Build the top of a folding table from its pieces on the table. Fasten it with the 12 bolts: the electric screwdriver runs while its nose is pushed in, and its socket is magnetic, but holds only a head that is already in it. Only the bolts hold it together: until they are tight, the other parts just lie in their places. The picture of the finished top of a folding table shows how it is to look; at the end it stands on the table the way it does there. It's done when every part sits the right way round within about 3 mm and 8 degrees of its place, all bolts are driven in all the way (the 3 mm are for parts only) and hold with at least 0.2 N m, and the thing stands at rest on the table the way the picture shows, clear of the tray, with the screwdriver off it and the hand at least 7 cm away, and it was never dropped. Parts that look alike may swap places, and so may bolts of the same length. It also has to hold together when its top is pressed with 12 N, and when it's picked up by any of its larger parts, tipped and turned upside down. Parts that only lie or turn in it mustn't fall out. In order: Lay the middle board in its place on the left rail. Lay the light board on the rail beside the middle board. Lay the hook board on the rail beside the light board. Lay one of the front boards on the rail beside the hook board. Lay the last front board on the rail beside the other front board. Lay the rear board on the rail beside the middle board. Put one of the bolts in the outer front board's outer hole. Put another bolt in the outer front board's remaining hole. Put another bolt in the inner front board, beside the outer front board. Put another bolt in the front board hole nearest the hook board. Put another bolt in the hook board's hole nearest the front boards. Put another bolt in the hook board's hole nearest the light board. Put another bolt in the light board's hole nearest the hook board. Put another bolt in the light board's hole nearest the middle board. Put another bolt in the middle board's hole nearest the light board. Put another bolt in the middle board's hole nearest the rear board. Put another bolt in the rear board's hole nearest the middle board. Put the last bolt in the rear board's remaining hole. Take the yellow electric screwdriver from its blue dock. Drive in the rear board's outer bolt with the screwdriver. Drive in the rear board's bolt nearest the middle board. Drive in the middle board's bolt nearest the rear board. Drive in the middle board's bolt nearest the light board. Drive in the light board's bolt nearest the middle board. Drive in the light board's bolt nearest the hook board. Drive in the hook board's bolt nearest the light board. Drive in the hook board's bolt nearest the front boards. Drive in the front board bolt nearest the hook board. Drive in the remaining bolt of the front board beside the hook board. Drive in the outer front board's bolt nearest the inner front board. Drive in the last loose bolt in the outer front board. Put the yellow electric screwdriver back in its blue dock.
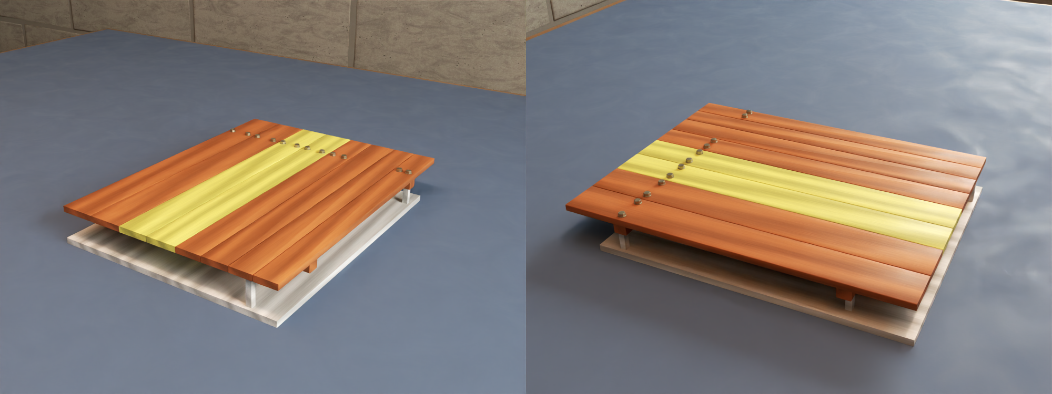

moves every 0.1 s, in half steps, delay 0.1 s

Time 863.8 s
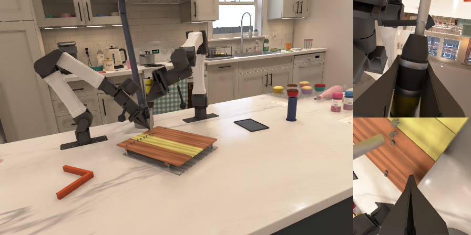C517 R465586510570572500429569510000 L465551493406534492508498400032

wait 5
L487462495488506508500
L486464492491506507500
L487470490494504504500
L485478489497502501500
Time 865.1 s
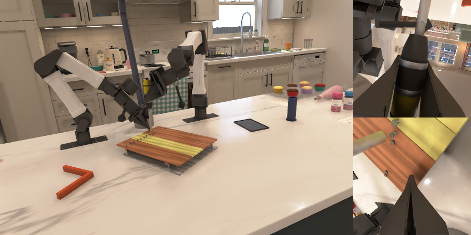C517 R465586510570572500429569510000 L463552491408538493508502400032

hold
L492476494
hold
hold
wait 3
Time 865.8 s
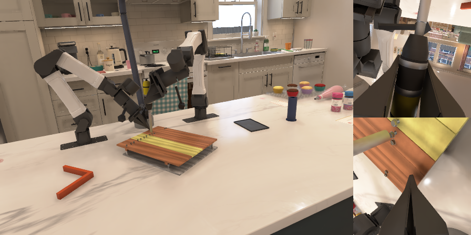C517 R465586510570572500429569510000 L463553491408538493509502400032

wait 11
L493476497491504507500
L493474495488504508500
L493476497
L494480500489504506500
L497488503492504503500
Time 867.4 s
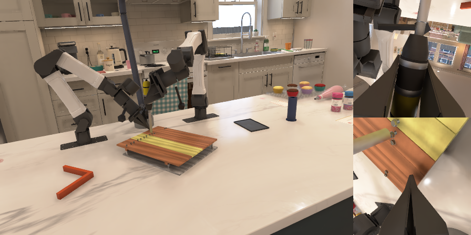C517 R465586510570572500429569510000 L463553490408538492509502400032

L501494503496502500500
L503496503497500501500
L507500505500500500500
L501502507501500498500
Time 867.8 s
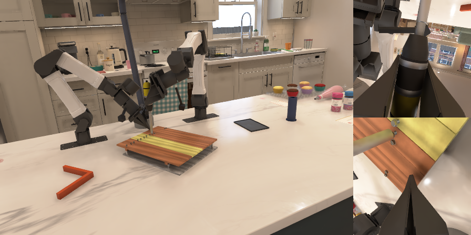C517 R465586510570572500429569510000 L463555491408539492509502400032

L499502508
L499504502503498499500
L496506498
L498506495
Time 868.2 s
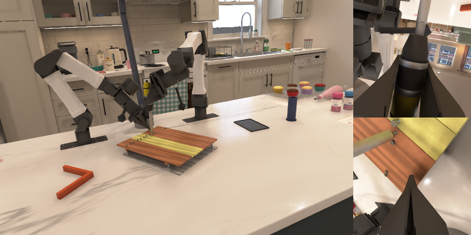C517 R465586510570572500429569510000 L463555492408539492509502400032

L500506494503500499500
L502506494
L504506495
L505504498
